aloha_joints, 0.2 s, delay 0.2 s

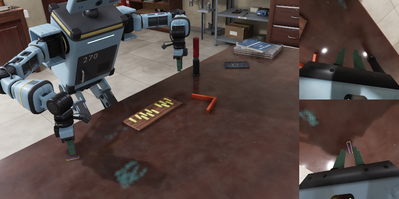R joints 112 62 -90 82 -93 82 138, 550 -454 49, 0 0 -100, 89 -46 0, 26. L joints 115 67 -86 120 -93 90 -97, 440 318 103, 0 0 -100, -50 87 -1, 26. Torso joints 356. Base. Camera 1441 -793 731, -66 57 -48, 68 72 -8
[2.001, 1.165, -1.500, 2.093, -1.622, 1.565, -1.695, 0.23, 1.958, 1.080, -1.567, 1.433, -1.626, 1.432, 2.406, 0.24, 0.356, 0.000, 0.000, 0.000]

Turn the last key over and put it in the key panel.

[2.001, 1.165, -1.500, 2.093, -1.622, 1.565, -1.695, 0.23, 1.903, 1.102, -1.575, 1.409, -1.636, 1.370, 2.340, 0.24, 0.356, 0.000, 0.000, 0.000]
